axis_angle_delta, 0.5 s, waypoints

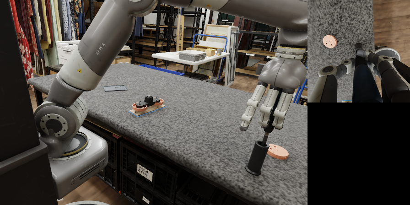R 411 -491 189, -2 -2 -100, -98 19 1, 20, tips 0 -19 173, 30 3 175, 0 25 178, -30 96 176. Base. Camera -186 -488 427, 76 52 -40, 59 -81 7

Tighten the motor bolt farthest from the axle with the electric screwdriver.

position: 0.2 0.0 6.4; rotation: 0.48 0.78 0.39 0.2; gripper: 0.5; thumb: 0.0 2.0 -0.9; index: 0.0 -0.8 -0.3; middle: 0.0 -2.5 -1.0; ring: 0.0 -0.1 0.1
base: 0.0 0.0 0.0
